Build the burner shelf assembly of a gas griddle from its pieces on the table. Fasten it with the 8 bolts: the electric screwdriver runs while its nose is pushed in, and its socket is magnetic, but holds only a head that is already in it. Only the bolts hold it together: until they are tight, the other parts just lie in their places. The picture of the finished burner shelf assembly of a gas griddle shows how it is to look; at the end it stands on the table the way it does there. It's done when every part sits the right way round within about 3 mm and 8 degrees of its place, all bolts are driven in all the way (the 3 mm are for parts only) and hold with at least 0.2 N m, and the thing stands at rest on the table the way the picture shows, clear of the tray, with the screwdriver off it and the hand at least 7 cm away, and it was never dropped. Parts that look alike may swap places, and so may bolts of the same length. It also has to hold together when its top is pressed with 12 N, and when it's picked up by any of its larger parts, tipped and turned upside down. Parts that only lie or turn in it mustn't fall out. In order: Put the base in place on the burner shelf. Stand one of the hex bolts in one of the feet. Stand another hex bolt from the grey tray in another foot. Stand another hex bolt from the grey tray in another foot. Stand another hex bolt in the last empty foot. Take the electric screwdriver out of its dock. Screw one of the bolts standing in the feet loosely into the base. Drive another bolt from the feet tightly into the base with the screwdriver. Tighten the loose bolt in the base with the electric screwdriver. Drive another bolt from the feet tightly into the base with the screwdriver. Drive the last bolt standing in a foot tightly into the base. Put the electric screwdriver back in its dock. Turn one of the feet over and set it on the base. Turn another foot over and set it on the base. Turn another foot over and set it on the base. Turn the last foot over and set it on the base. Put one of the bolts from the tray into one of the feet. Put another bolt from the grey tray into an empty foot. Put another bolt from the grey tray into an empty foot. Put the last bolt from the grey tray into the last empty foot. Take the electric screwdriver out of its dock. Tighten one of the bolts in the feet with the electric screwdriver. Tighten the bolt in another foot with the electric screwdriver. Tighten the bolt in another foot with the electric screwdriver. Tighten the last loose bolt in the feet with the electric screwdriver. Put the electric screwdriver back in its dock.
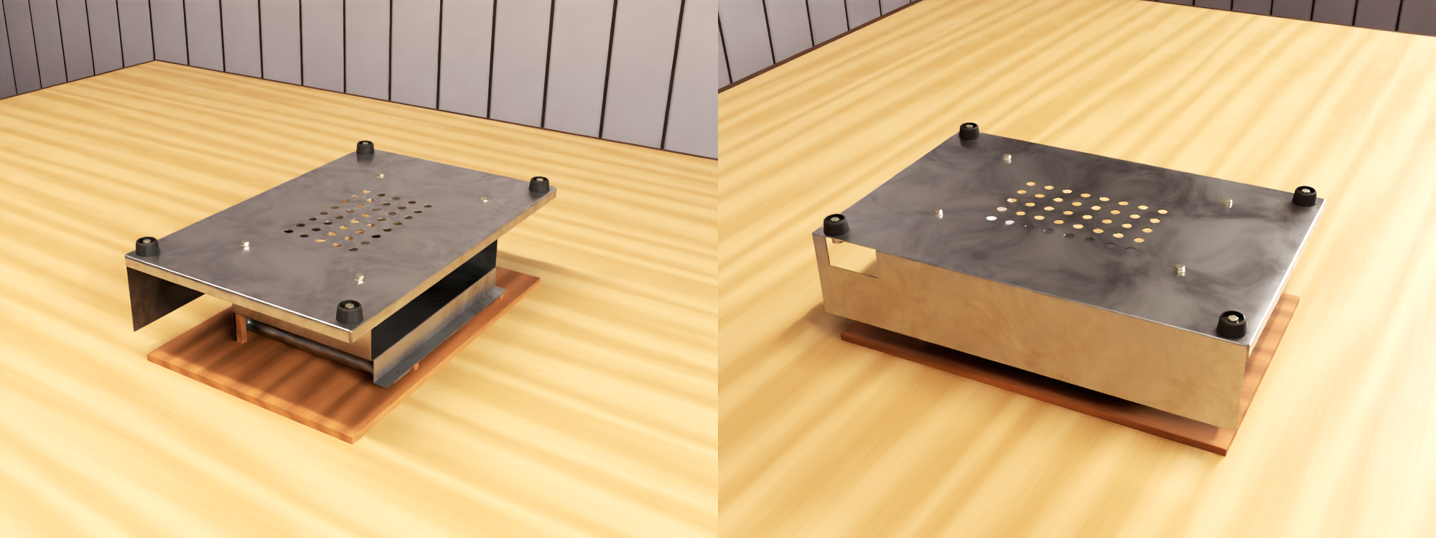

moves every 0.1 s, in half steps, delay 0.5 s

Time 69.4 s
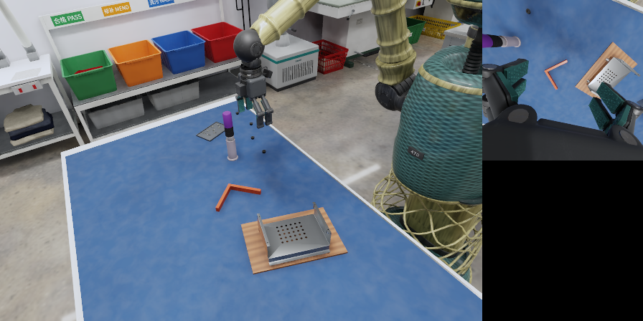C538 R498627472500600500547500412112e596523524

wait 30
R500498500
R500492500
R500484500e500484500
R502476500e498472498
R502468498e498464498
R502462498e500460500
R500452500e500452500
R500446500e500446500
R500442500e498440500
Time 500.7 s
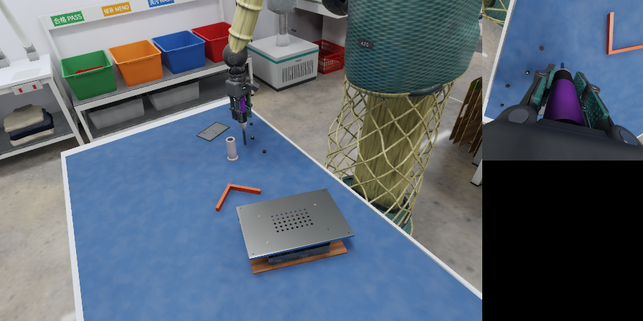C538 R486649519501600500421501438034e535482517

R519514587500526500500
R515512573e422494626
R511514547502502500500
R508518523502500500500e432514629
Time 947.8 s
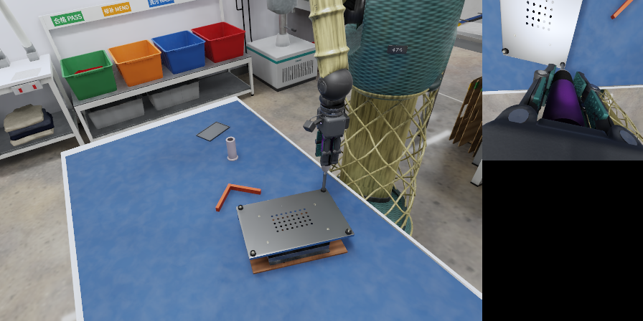C538 R551646440499600500485500599035e539477485

R498468484500502500500
R492468461500514500500
R487470433500528500500
R486472415500544500500
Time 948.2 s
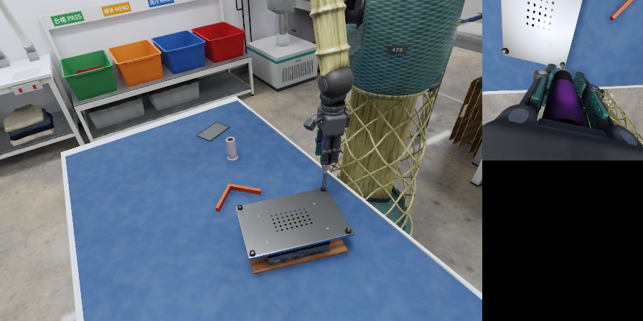C538 R551644440498600499485500599035e540476486

R485474407500556500500
R487474407500562500500
R489472407500564500500
R497474406498564500500
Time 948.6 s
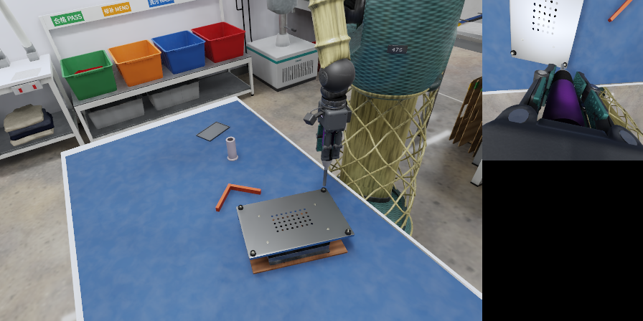C538 R550638436498600500490500599035e537474490

R507480409498562502500
R531494429500556502500
R558514460500544502500
R565522486498528502500
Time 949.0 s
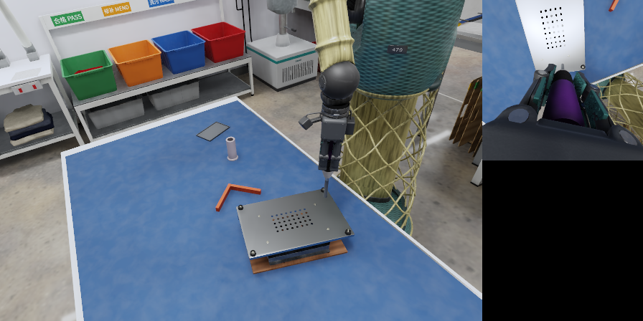C538 R547633416499600501529499596035e539477485

R560520500498512500500
R541520504
R518522504
R506516501
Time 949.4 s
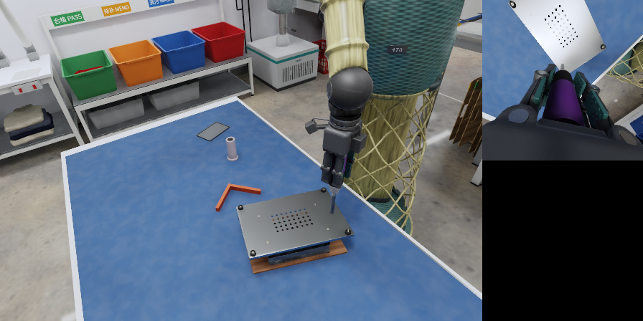C538 R549629397499600503569499572035e550481476

R502504502500500500500
hold
hold
hold
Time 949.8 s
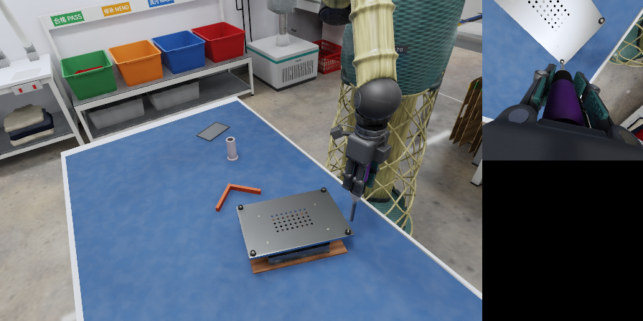C538 R561635396499600502578500563035e561485470

hold
hold
hold
hold
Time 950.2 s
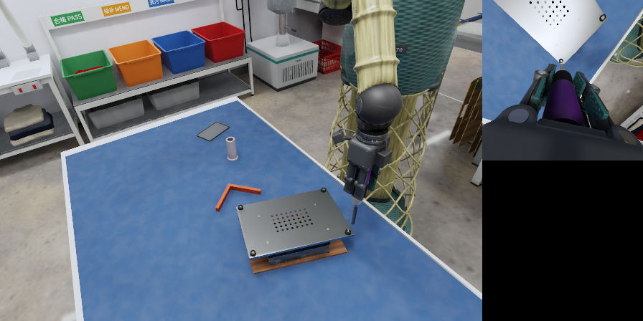C538 R562637396499600502578500563035e561485470

hold
hold
hold
hold
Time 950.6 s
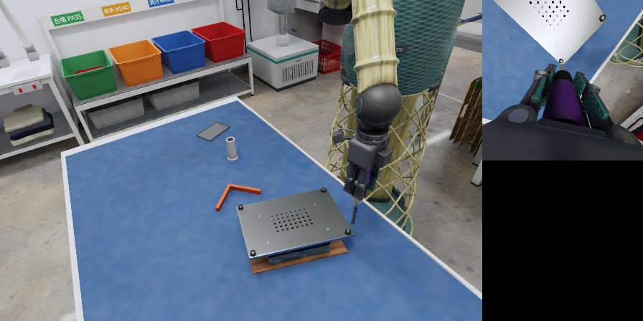C538 R562637396499600502578500563035e561485470

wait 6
R500500500
R498510502
R494522503498500500500
R492526503
R492524503
R496512502
hold
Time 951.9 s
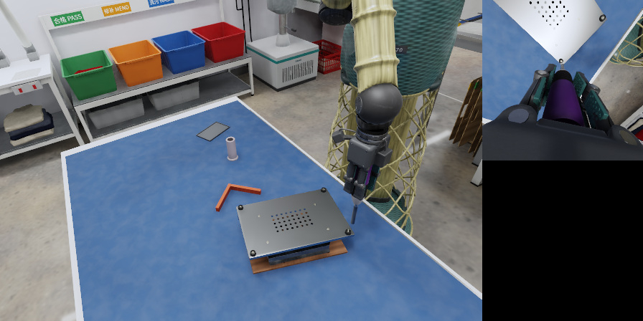C538 R562637396499600502578500563035e561485470

hold
hold
hold
hold
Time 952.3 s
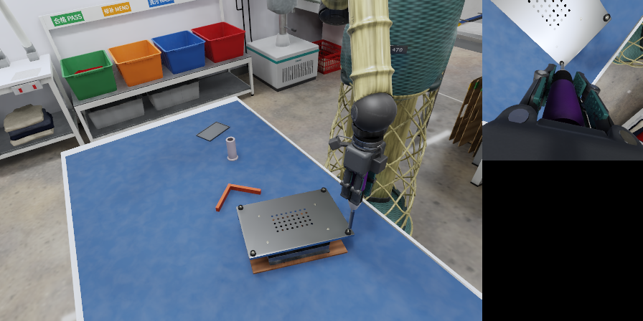C538 R560643396499600501578500563035e560488467

hold
hold
hold
hold
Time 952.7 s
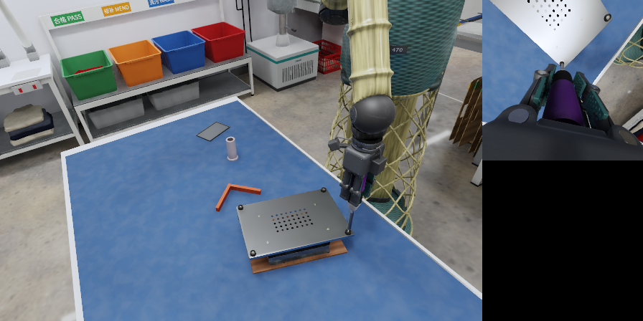C538 R560643396499600501578500563035e560488467

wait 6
R500500500
R500502500
R502504500
R502502500
R500502500
hold
R500502500
hold
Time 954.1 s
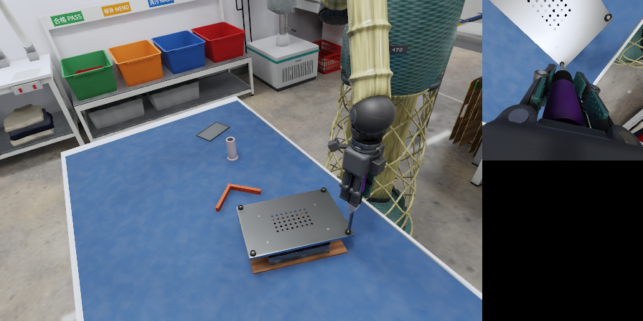C538 R560644396499600501578500563035e560489467

R500500498
hold
R500500498498486500500
R500500498498470500500
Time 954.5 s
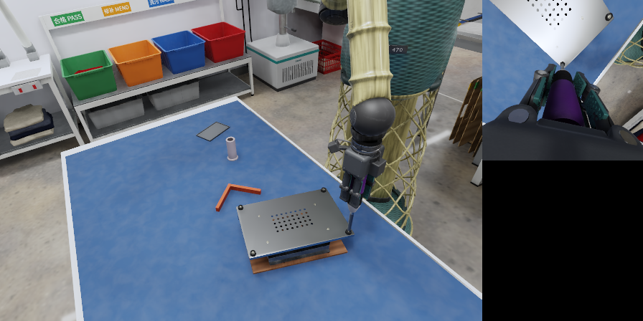C538 R560644396499600501578500563035e560489466

R500500500500464500500
R502500500500462500500
R502502500500462500500
R502500502500462500500
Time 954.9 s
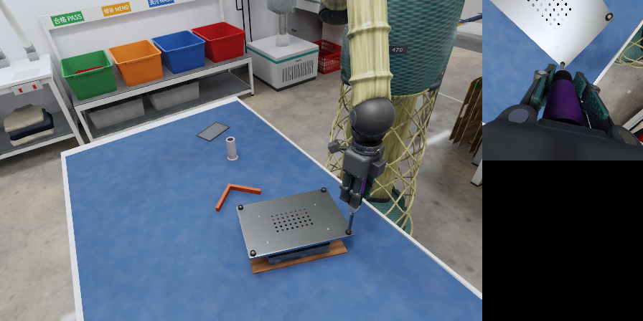C538 R560644396499600501577500564035e559490466

R502500502500462500500
R502500502500464498500
R500500502500464498500
R498500502500462500500
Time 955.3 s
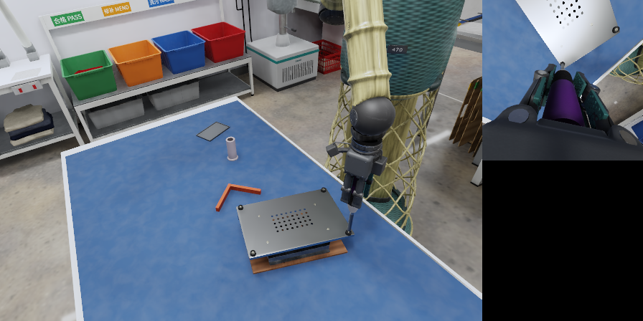C538 R560644396499600501560500580035e555490467

R498496498500462500500
R500498498500464500500
R502498498500464500500
R504500500500462500500
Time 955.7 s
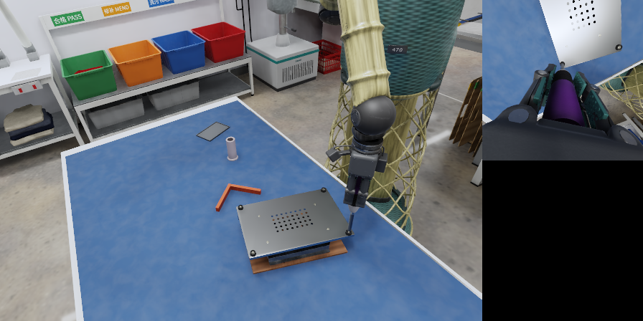C538 R560644396498600500535501594035e550491468

R504500500500462500500
R502502502500464498500
R500502504500464498500
R500500504500462498500
